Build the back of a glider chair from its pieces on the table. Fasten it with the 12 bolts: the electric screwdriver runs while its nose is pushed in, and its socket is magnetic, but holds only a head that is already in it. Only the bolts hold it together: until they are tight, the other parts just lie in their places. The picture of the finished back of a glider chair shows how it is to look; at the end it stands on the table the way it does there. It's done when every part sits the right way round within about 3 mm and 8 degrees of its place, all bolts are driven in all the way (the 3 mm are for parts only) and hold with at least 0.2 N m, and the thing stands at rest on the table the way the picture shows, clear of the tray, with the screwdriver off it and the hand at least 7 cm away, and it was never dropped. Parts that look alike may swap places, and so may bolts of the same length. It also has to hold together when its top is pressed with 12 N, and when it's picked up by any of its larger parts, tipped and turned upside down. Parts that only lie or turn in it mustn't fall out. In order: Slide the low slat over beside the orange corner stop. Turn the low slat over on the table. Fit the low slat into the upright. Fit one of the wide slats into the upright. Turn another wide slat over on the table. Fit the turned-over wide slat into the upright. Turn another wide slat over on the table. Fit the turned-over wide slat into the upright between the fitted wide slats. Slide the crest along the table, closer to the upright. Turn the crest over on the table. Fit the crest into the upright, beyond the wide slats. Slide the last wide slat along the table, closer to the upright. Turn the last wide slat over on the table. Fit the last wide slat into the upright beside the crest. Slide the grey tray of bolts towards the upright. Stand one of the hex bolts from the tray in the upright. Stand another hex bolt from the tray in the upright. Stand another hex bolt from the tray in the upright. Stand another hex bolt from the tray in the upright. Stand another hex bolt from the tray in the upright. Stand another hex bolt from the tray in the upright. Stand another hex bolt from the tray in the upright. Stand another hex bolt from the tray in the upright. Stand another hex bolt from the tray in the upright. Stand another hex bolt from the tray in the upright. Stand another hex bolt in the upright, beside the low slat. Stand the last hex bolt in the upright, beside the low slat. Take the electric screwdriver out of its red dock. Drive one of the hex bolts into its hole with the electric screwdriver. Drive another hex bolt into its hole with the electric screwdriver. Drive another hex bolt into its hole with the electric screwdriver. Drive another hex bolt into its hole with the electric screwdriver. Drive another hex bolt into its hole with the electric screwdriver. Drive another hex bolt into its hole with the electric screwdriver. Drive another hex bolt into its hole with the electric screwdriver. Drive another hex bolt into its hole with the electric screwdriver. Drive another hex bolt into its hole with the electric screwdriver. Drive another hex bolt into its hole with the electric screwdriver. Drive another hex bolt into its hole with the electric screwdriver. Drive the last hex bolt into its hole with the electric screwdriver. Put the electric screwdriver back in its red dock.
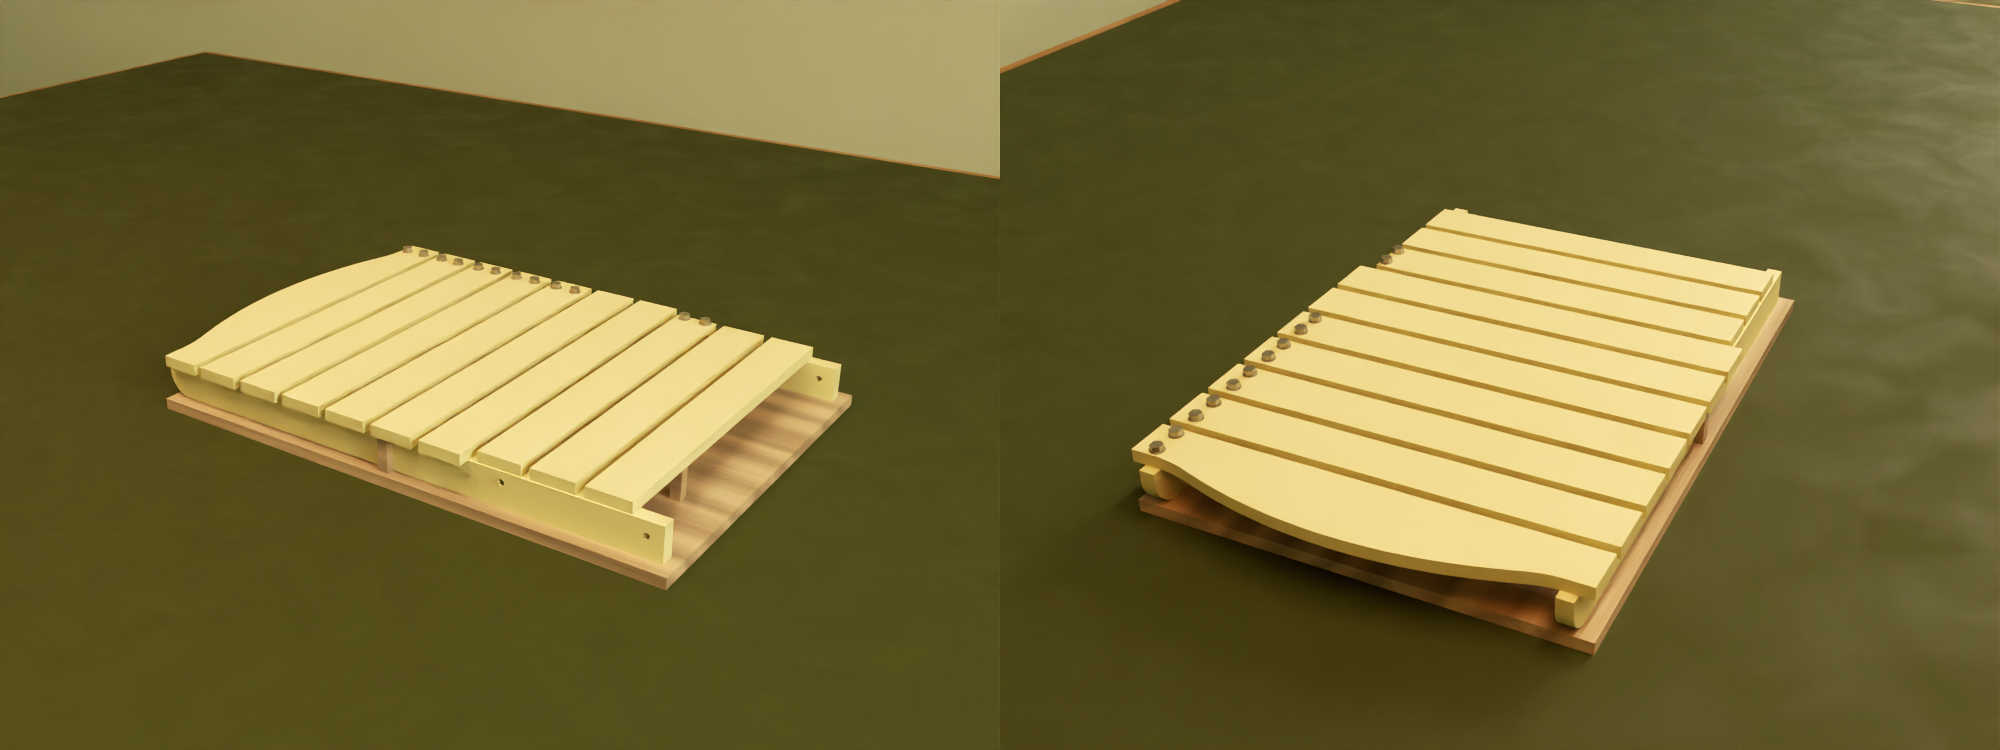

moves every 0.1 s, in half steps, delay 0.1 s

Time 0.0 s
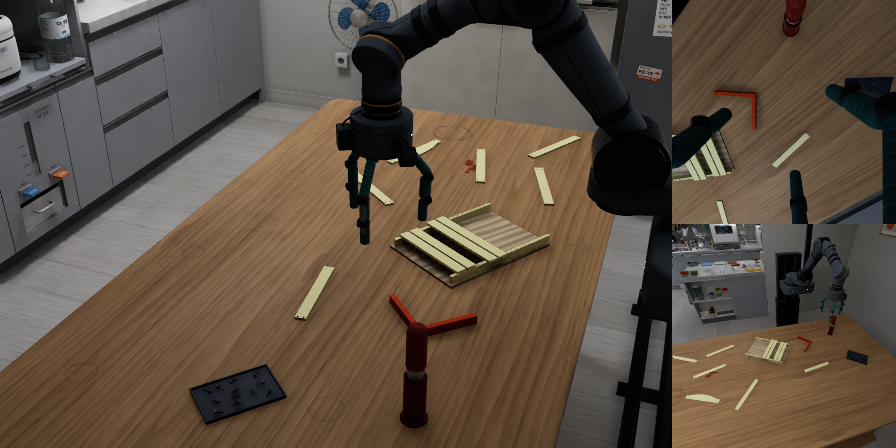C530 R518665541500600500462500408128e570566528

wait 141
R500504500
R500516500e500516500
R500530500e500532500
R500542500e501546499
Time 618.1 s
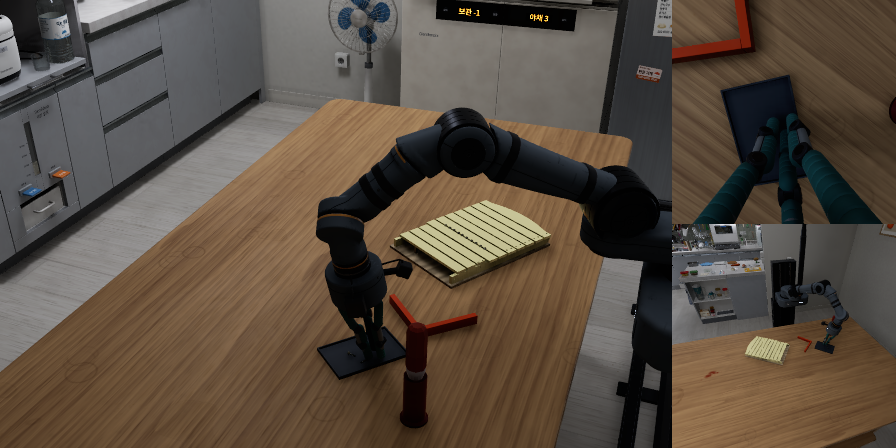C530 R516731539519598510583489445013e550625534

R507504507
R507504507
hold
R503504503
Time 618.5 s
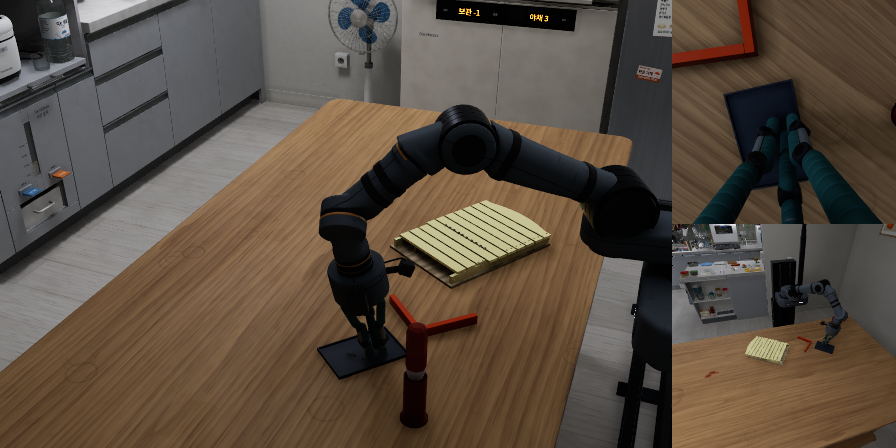C530 R517731540519598510583489445013e551624535

R503504503
hold
hold
R501502501
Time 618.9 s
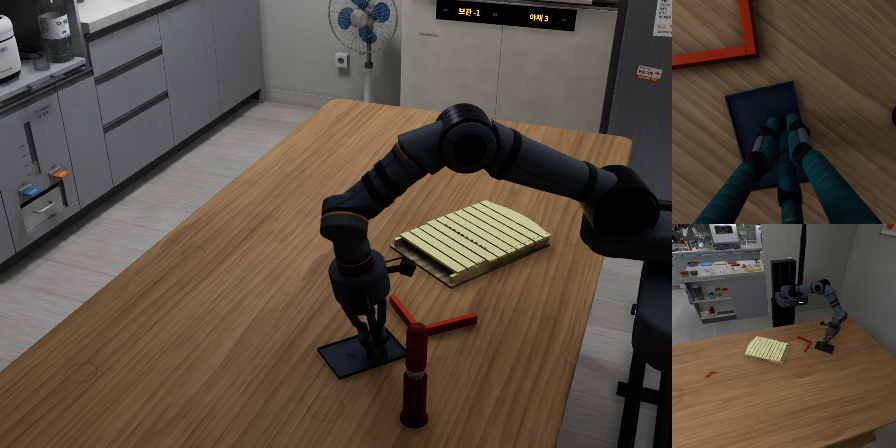C530 R517731541519598510583489445013e551624535

R501498501
R501494501
R500488500
R500486500
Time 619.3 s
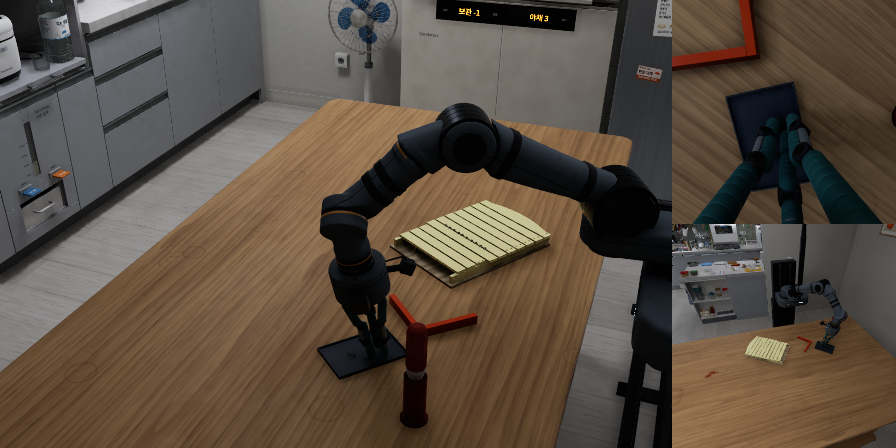C530 R518730541519598510583489445014e551624535

R500490500
R500494500
R500496500
hold
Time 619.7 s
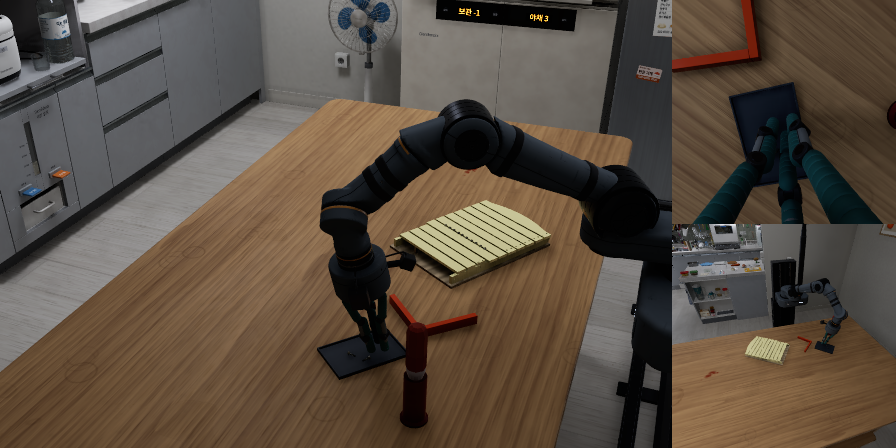C530 R518728541519598510583489445014e552622535

hold
hold
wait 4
R499498499497500503500
R496494496496500507500
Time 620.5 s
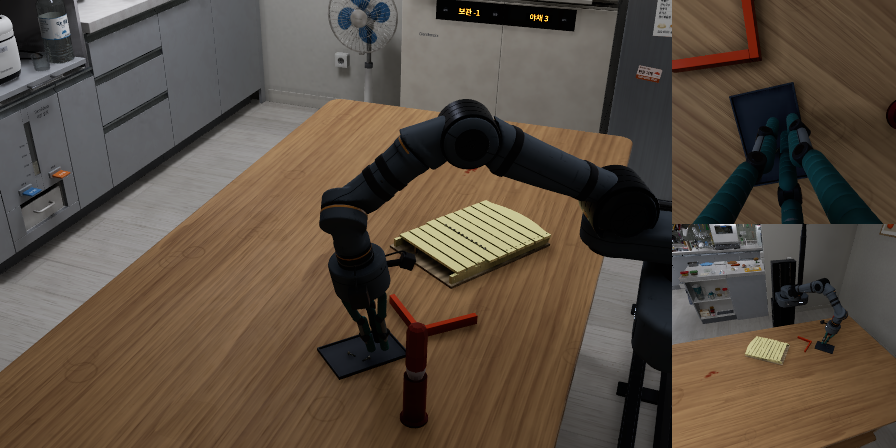C530 R518728541519598509583489445014e552622535

R490488495494500514500
R485484492488500522500
R482484490485500528500
R479488490484500532500
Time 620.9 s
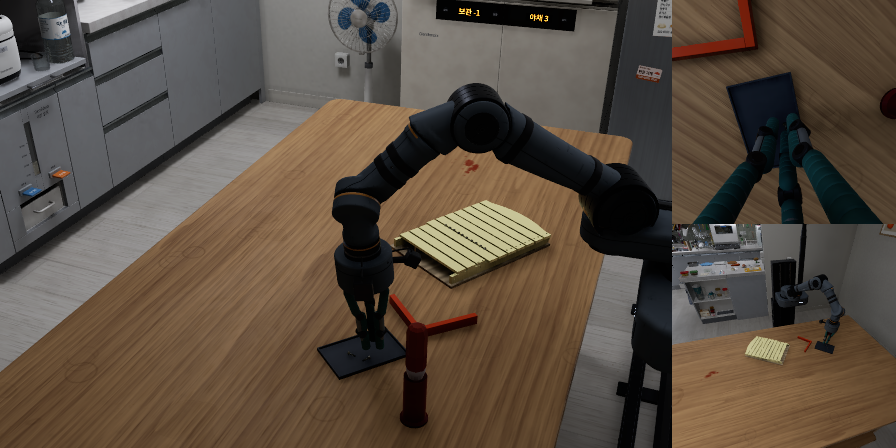C530 R515725539506600503584496445014e556616537

R476498487484500532500
R478506485482500531500
R482510490485500525500
R489508497490500518500
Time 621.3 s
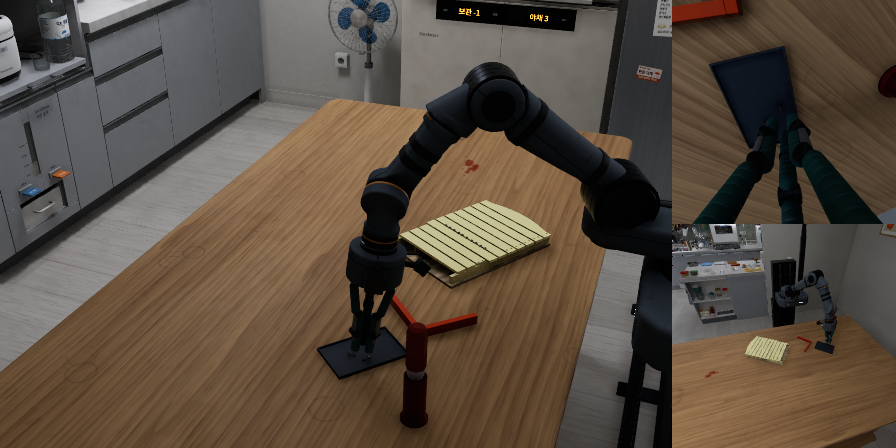C530 R510725536484598492583509445014e562610543

R493506498494500511500
hold
hold
hold
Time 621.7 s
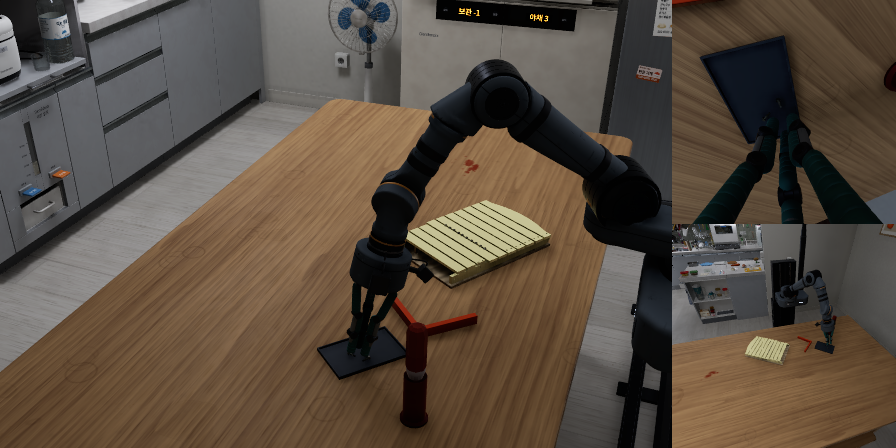C530 R509726536477597488582513445014e564610545

hold
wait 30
R504502502500498500500
R507506504
R511510506500496500500
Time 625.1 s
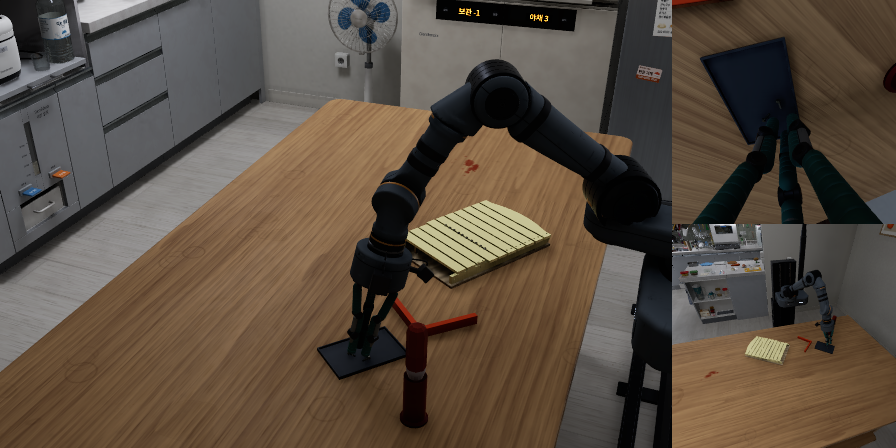C530 R510727536477597488583513445014e564610546

R513514507
R513518507500496500500
R511518506500496500500
R507516504500496497500
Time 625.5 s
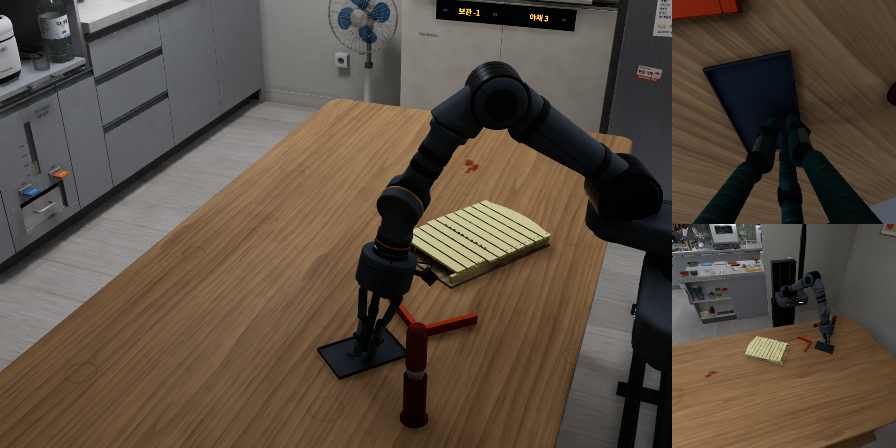C530 R512730538478597487584513448014e564611548

R501514501
R499510501500500500500
R500506500
R501504501
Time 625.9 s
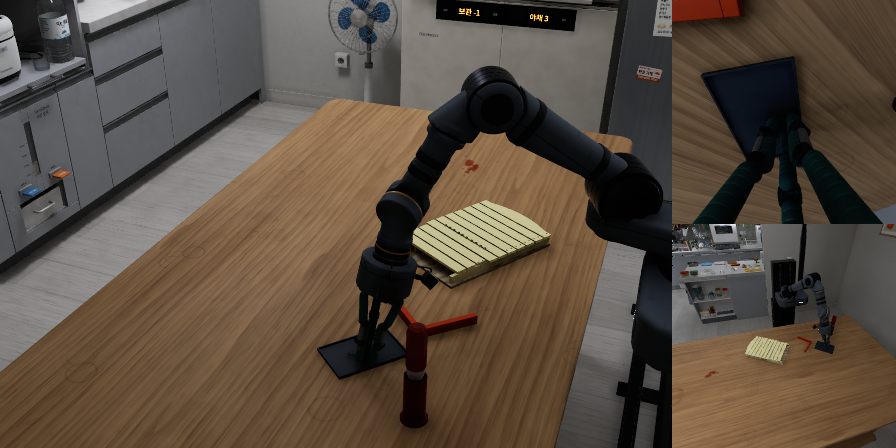C530 R513733538478597487585512449014e563613548

hold
hold
R501504499500500500495
hold
hold
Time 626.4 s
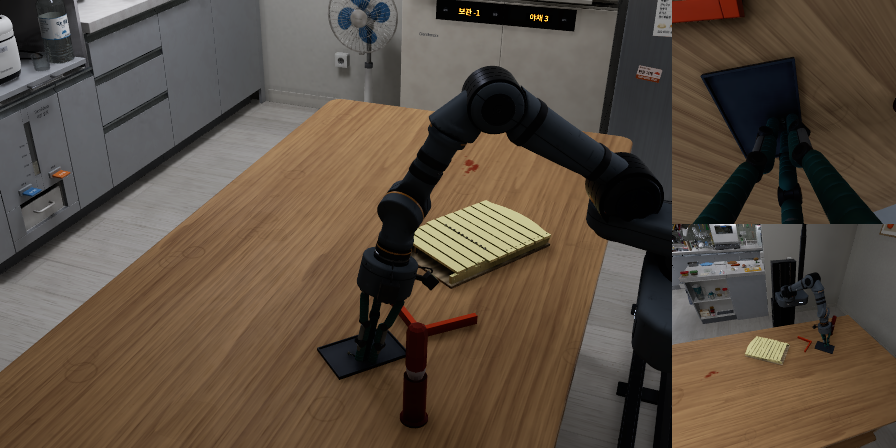C530 R513733538478597487585513449011e563613548

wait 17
R500500500
R500496500
R500486503
R501474507500504500500
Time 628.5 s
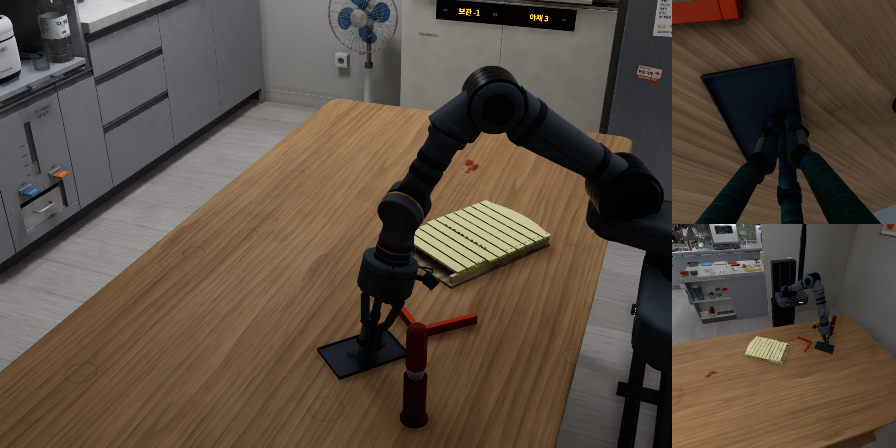C530 R513733538478597487585512449010e563613548

R508462520501510499500
R516452534502516496500
R521454552502524496500
R528464567502530493500
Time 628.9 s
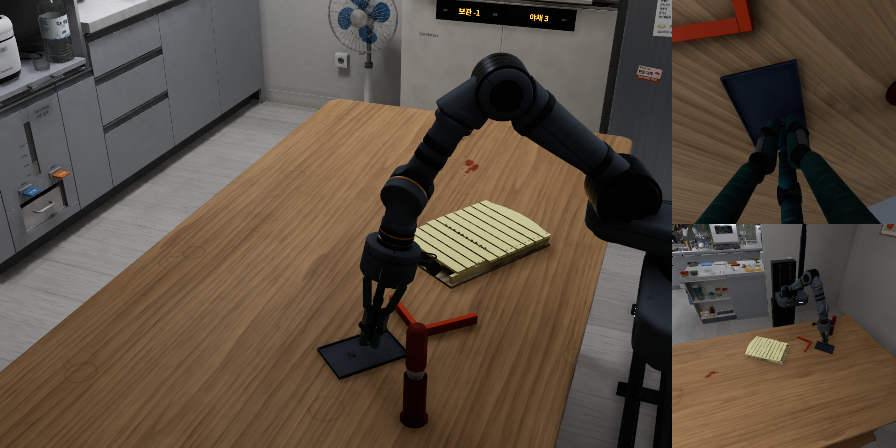C530 R514725542478597489581512443010e567607550

R529478574502534493500
R529490574502536493500
R532498574503536492500
R530500576503536492500
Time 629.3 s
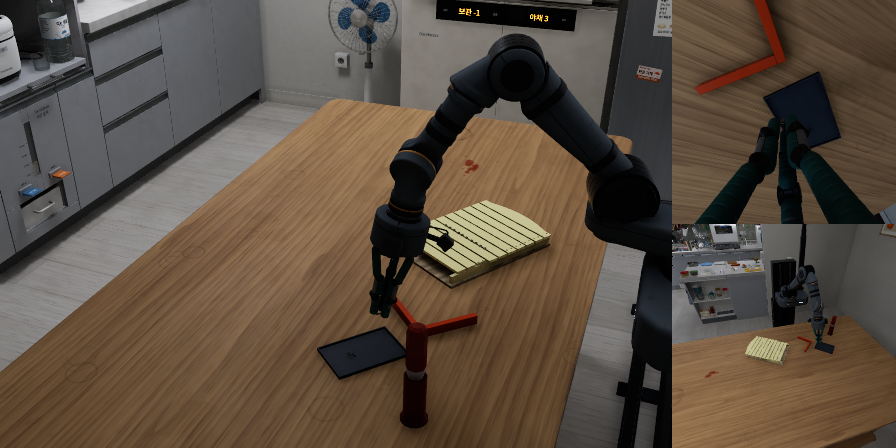C530 R521719557481598495565509425010e573602556

R529504577502538493500
R532506577502538493500
R532504577500536492500
R530502576499536493500
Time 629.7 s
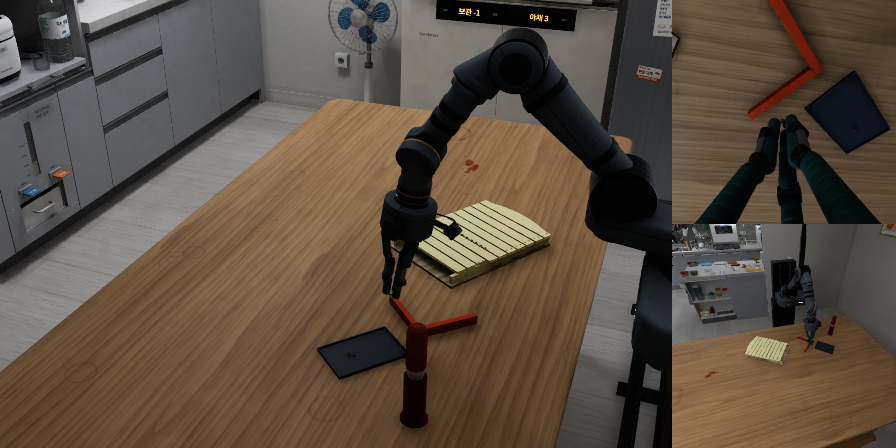C530 R527720574485599500543507410010e575602563

R530502576499536493500
R532502574500536494500
R532500577500536494500
R532498577499536493500
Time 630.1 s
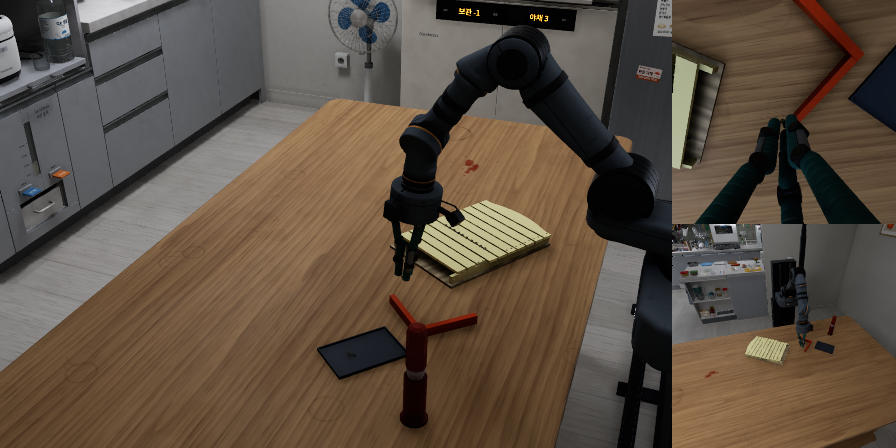C530 R534720590491600502517504402010e577603571

R533498576496536493500
R532500574497536494500
R532502574497536494500
R530504576497536494500
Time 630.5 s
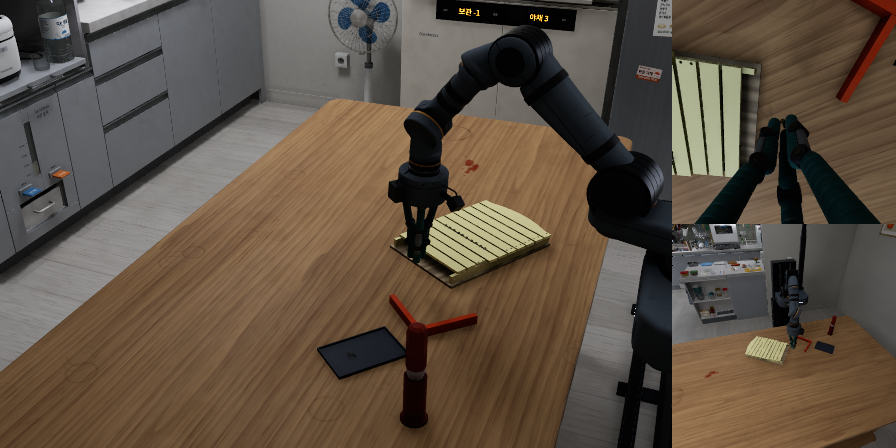C530 R541720607496600502490501401010e580606581

R529506572496536496500
R528508564497532497500
R523508550499524499500
R515508536499516499500
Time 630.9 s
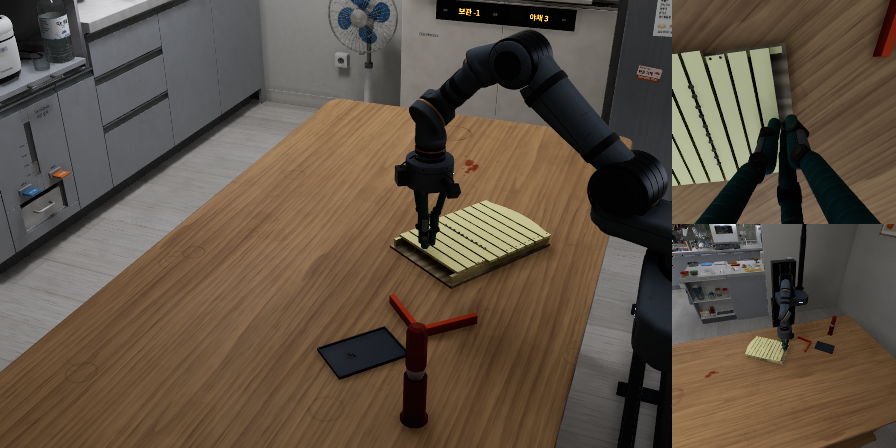C530 R548721622500600499464499407010e582611592

R507506519
R503504506501502499500
R500500500
R499500499
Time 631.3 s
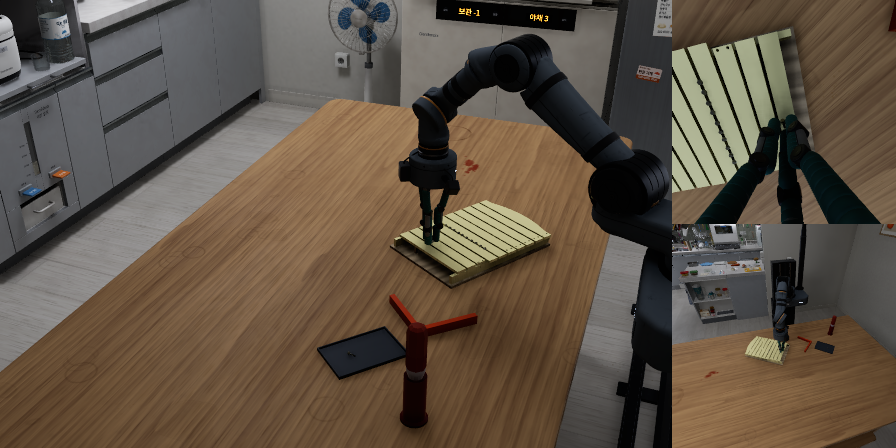C530 R550722627501600498457499410010e583613595

hold
hold
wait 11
R501502501
R504504504
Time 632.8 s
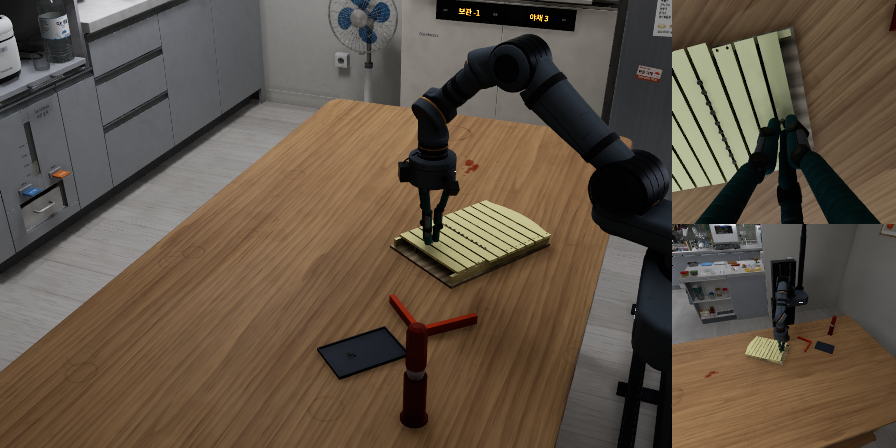C530 R550722627501600499457499409010e583613595

R505506506
R508508506
R507508504
R504506504499500501500
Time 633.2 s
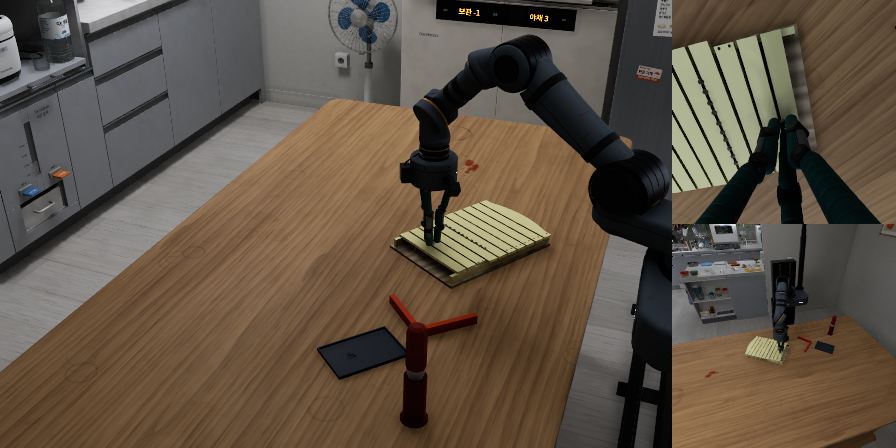C530 R551724628501600498457499410010e583614596

R500506503
R500508503
R500508500
R500506500
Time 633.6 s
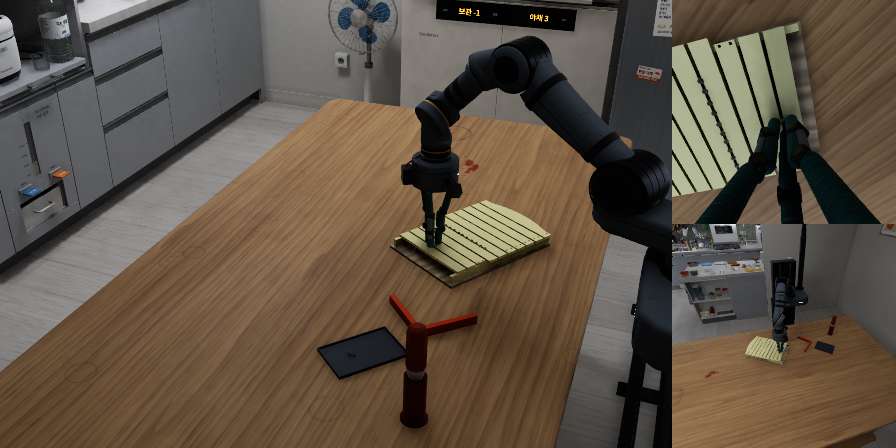C530 R551725629501600498458498409010e584615597

R500504500
hold
R500500500500500500504
hold
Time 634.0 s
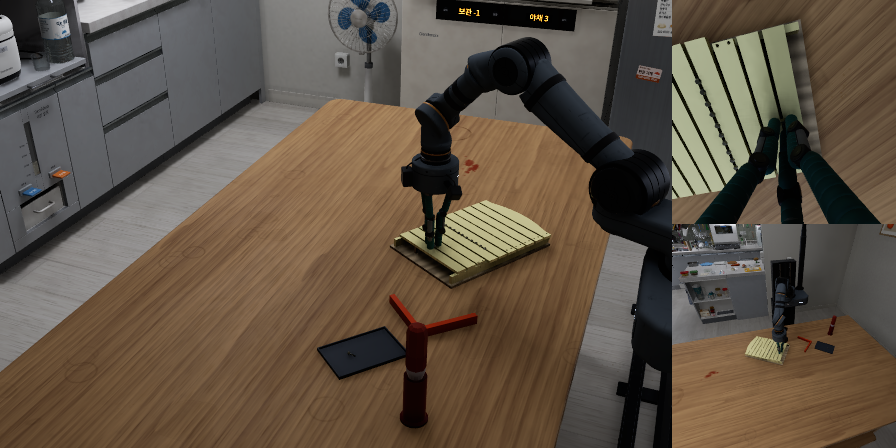C530 R551726629501600498457498410010e583616597

hold
hold
hold
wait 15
R500496500
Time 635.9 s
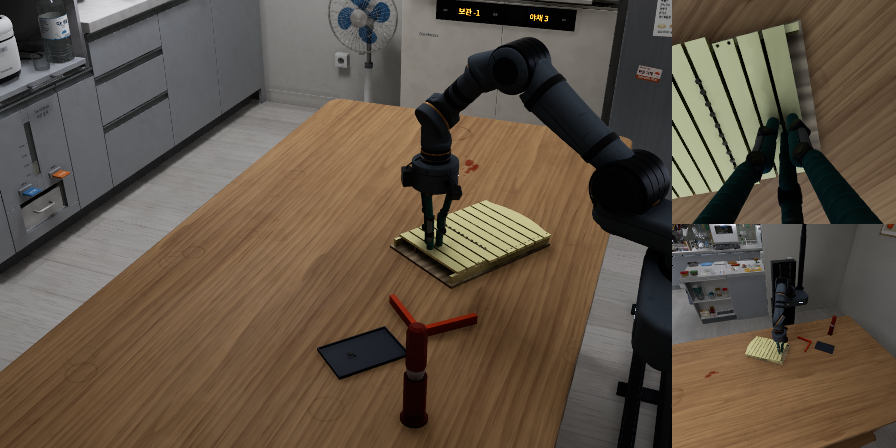C530 R551726629501600498457498410014e583615597

R500490500
R500484497500502500500
R497480491501508499500
R492480483503516500500
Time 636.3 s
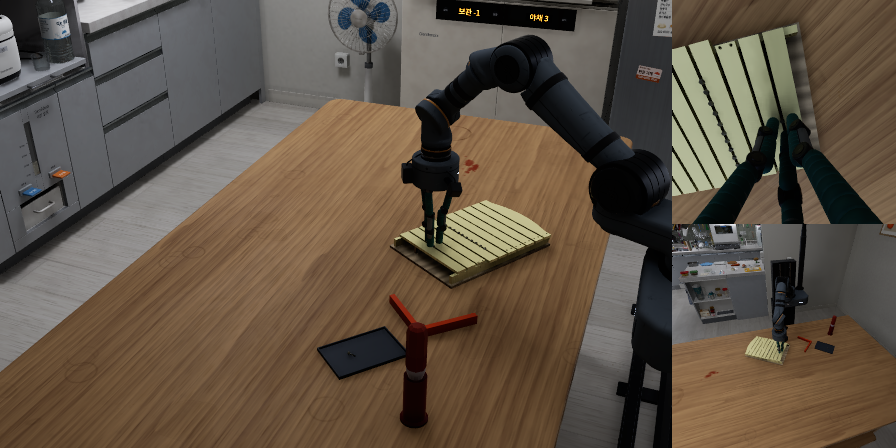C530 R551724628501600498456498410014e584614597

R487484471501524501500
R484492463501530501500
R481496460503536500500
R477498458504538502500
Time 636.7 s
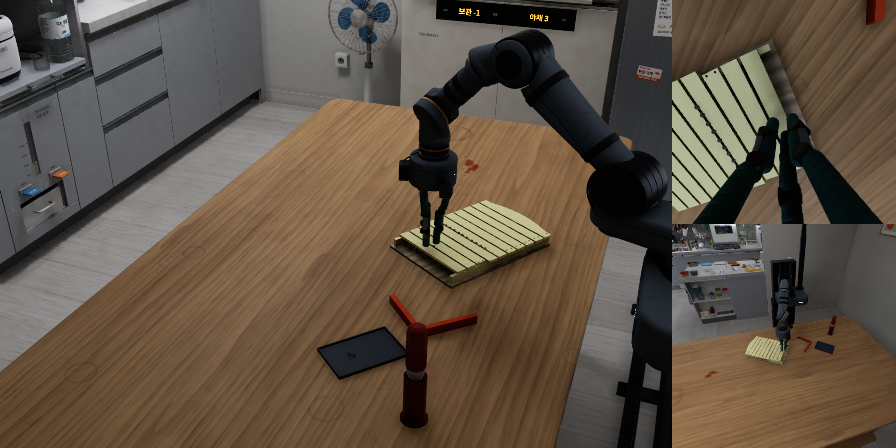C530 R548721622499600500440499420014e583610592

R479498457504538502500
R480498456503536500500
R479498457504536499500
R477498458504538499500
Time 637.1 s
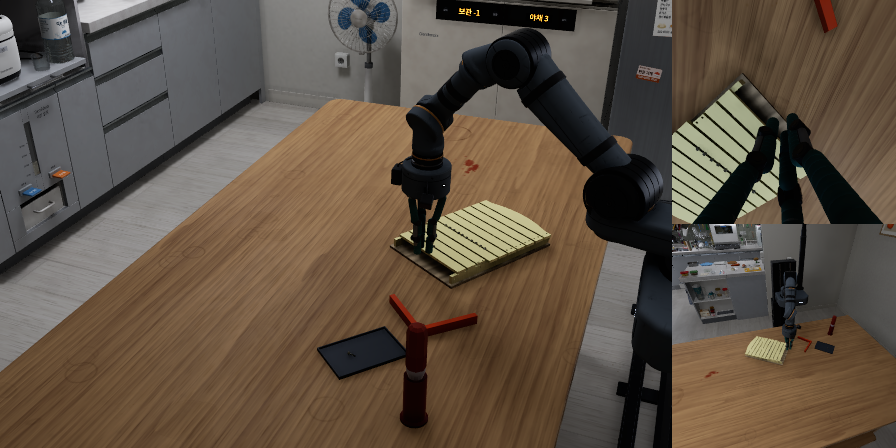C530 R544720612499600503420501440014e579608584

R477498458503538500500
R480500458503536500500
R483500458504536499500
R480500458504538499500
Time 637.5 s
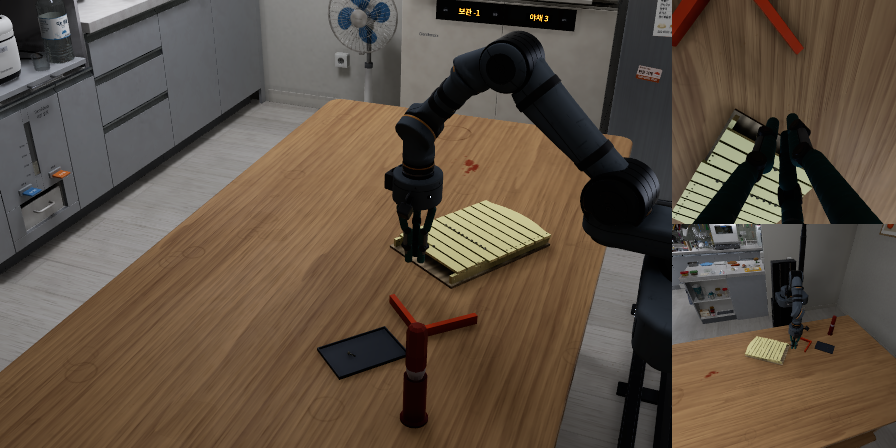C530 R539720603501600505406503465014e575607576

R479498457504538499500
R479496457504538499500
R480496456504538499500
R479500454504536499500
